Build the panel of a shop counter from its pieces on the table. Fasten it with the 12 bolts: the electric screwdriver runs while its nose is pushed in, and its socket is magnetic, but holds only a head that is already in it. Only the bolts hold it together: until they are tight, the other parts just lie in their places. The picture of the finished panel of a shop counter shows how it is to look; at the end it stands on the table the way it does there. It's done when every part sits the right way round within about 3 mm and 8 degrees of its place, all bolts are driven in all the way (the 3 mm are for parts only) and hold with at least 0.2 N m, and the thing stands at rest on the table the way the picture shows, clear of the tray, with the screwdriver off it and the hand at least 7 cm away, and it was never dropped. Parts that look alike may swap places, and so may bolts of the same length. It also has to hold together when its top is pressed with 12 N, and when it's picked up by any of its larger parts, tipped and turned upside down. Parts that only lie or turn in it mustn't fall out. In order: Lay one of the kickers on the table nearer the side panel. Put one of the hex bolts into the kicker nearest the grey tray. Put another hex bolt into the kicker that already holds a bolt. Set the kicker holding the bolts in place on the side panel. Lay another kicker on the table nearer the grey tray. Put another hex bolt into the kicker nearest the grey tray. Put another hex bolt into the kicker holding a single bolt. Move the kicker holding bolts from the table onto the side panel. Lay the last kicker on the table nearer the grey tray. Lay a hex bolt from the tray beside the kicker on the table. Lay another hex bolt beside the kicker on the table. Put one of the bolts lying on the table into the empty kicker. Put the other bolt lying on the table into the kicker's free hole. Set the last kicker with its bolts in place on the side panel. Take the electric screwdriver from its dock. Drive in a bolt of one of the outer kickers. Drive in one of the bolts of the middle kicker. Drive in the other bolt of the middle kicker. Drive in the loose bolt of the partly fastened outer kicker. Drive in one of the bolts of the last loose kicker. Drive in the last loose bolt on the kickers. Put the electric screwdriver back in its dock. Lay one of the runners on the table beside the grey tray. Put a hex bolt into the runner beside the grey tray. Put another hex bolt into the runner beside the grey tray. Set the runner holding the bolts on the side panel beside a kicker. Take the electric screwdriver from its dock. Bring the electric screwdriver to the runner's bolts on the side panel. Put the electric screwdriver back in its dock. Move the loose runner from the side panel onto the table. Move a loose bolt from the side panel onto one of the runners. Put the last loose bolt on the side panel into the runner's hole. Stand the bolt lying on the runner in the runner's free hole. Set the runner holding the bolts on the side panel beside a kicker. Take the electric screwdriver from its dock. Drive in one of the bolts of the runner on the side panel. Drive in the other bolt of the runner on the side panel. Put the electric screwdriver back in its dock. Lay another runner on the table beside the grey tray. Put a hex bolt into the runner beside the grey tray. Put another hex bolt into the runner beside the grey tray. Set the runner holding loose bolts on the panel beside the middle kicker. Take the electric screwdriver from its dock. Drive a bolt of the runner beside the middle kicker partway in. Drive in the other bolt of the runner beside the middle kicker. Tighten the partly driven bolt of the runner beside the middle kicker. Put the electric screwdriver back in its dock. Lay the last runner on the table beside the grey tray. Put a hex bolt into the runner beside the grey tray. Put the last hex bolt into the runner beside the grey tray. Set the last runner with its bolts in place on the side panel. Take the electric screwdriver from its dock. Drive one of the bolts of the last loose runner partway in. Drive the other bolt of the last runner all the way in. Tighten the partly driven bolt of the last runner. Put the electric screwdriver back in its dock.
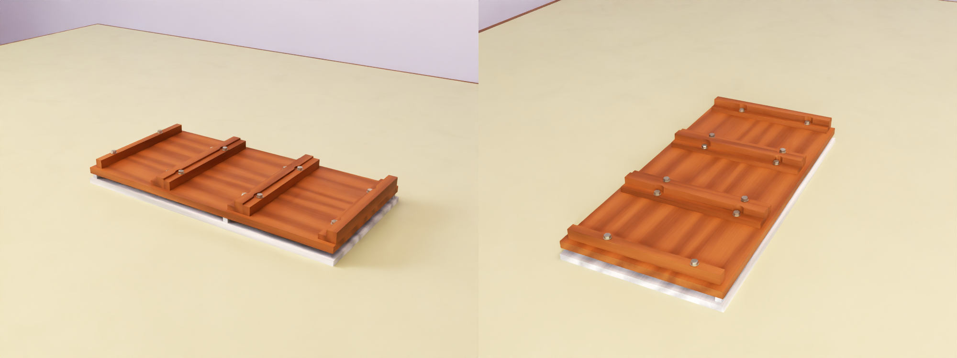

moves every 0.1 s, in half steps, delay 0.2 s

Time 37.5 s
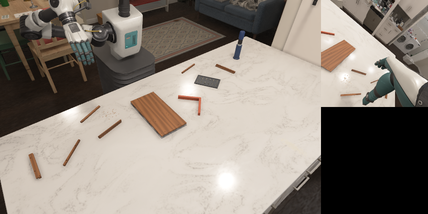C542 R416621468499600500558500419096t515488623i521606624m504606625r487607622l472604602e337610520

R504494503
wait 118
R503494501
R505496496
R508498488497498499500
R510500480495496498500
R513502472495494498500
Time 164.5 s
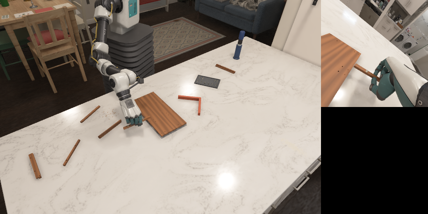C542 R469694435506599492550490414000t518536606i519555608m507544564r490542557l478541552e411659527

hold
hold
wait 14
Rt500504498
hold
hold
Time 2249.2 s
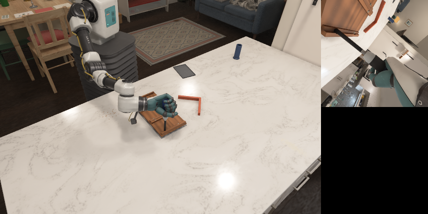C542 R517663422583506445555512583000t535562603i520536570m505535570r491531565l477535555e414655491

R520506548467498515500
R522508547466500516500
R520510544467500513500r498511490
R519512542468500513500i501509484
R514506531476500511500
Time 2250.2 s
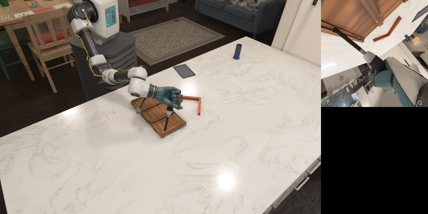C542 R523665436583500444549549572000t535562604i520536570m505535570r491531565l477535555e419665503

hold
hold
Rm500509488
Ri501509485r499511491
hold
hold
hold
hold
Rm499509488l502507496
hold
hold
hold
hold
hold
hold
hold
hold
hold
hold
hold
hold
hold
hold
Ri501510485
hold
hold
Rr498511491
hold
hold
hold
hold
hold
hold
hold
hold
hold
hold
hold
hold
Rr499511490
hold
hold
hold
hold
hold
hold
Ri501510486
Rr499511491
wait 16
Rm500509487
hold
hold
hold
Ri502509485
hold
R499494503
R499490503
R498484505
R492470515505500497500l502508497
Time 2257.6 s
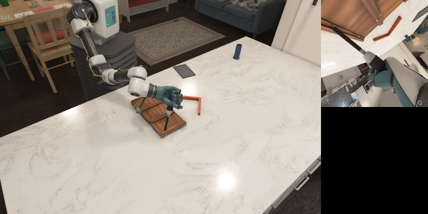C542 R523664436583499444549549572000t535562604i520536570m506535570r491531565l477535555e419665503

R485458529511500495500i501510485
R474446548518500492500
R464438565525500488500
R456432576530500484500
R454430581532500483500
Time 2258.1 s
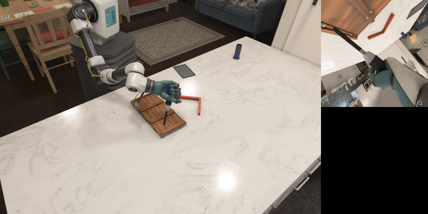C542 R520656442583500444551541576000t535562604i520536570m506535570r491531565l477536555e413669504

R458434575530498484500l502507496
R462438566529498486500m499509487
R471452551522498490500
R478466534515500493500i501510485
R490480520
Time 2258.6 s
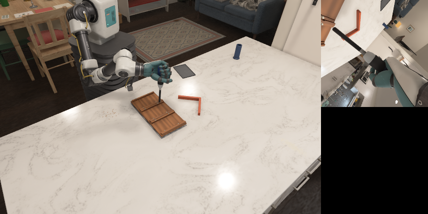C542 R509641459583504445554514583000t535562604i520536570m506535570r491531565l477536555e401673505

R495490509504500498500
Rr499510490
hold
hold
hold
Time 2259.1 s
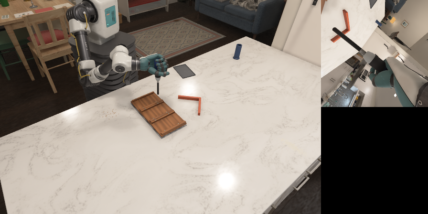C542 R507639462583504445555508583000t535562604i520536570m505535570r491531564l477536555e399674505

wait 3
B500502500
B501507500
B502514500
B504522500
B505528500
Ri500510485 B506534500
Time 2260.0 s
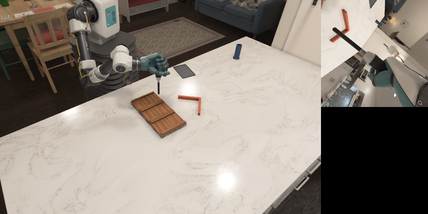C542 R509639465583504445555508583000t535562604i520536570m505535570r491531564l477536555e403674510

B506539501
B507545501
B508550501
B509555500
B509560500
